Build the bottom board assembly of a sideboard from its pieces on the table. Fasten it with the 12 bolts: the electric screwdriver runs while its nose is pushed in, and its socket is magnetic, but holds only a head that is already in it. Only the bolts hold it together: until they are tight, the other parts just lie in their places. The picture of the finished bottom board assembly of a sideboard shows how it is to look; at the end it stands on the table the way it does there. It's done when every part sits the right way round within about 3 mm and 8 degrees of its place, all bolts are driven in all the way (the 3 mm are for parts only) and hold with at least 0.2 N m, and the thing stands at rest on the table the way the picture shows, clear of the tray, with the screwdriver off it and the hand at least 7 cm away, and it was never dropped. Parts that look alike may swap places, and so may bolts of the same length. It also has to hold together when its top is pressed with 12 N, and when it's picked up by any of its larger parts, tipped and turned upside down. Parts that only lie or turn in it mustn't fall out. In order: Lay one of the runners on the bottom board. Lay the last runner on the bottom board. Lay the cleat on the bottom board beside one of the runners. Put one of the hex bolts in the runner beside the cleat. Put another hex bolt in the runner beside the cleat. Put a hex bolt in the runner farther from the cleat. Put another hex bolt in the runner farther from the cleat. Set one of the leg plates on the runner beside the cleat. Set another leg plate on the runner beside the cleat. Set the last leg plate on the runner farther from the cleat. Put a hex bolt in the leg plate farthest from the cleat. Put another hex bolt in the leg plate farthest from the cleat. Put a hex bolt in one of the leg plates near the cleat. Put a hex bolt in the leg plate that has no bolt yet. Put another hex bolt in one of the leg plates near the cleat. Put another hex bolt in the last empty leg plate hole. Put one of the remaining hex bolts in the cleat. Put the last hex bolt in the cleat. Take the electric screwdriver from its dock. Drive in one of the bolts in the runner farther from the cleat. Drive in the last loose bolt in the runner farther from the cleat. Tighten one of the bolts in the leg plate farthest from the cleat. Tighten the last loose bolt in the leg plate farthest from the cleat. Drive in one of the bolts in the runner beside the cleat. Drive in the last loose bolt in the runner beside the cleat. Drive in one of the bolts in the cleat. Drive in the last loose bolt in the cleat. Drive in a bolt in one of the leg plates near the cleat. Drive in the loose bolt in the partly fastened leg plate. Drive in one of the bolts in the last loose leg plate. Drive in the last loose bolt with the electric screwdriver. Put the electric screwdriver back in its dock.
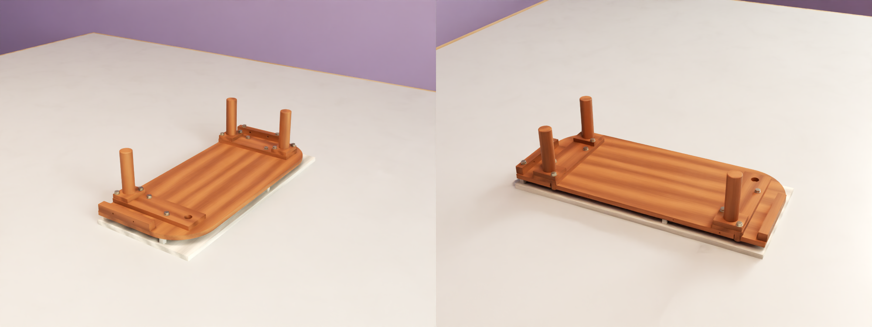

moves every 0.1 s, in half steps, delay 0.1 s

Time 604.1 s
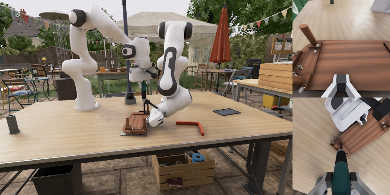C515 R498541487500600500427500432032e404431532 L497584452415552510512500599000e551456506

hold
hold
hold
hold
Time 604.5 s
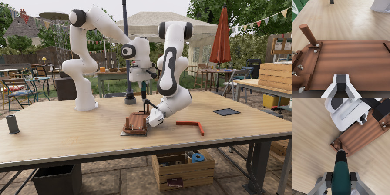C515 R498541487500600500427500432032e404431532 L497584452415552510512500599000e551456506

hold
hold
hold
hold
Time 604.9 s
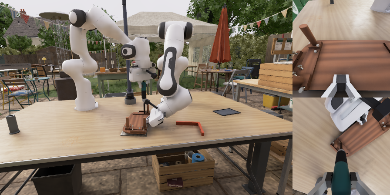C515 R498541487500600500427500432032e404431532 L497584452415552510512500599000e551456506

hold
hold
hold
hold
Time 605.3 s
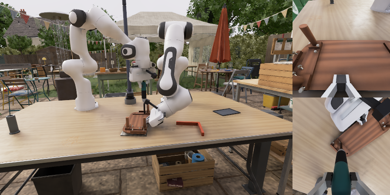C515 R498541487500600500427500432032e404431532 L497584452415552510512500599000e551456506

hold
hold
hold
hold
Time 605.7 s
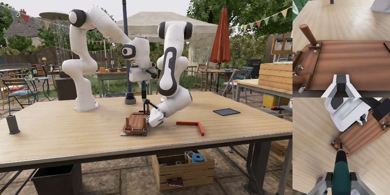C515 R498541487500600500427500432032e404431532 L497584452415552510512500599000e551456506

hold
hold
hold
hold
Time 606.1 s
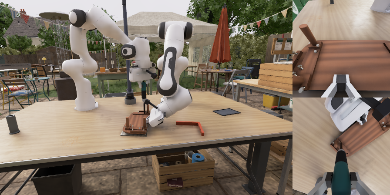C515 R498541487500600500427500432032e404431532 L497584452415552510512500599000e551456506

hold
hold
hold
hold
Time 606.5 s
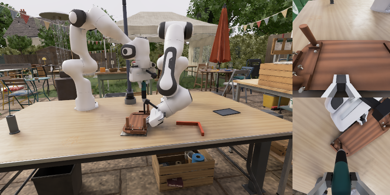C515 R498541487500600500427500432032e404431532 L497584452415552510512500599000e551456506

R500504500
R500498500
R500490500
R499480498
